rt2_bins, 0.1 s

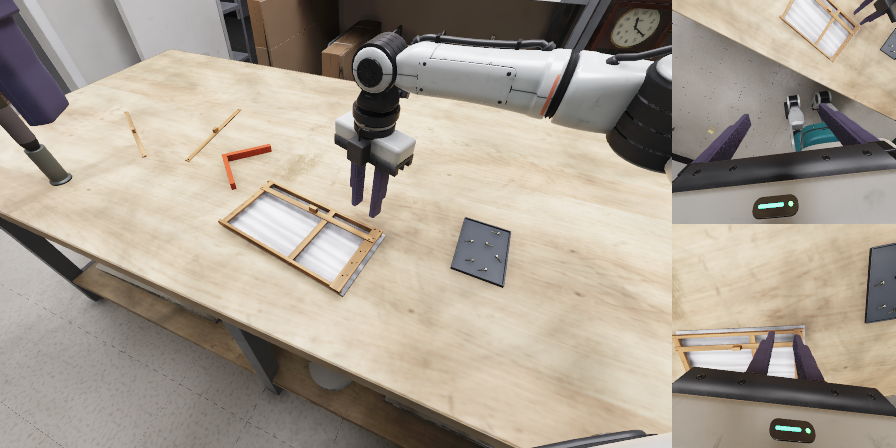R 552 -140 77, 1 0 -100, -81 -59 -1, 35. L 324 185 415, 0 0 -100, 1 -100 0, 128. Base. Camera 148 -13 484, 66 -11 -74, -16 -99 0

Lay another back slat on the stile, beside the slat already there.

0 121 112 128 128 128 120 178 128 128 128 128 128 128 0 128 128 128
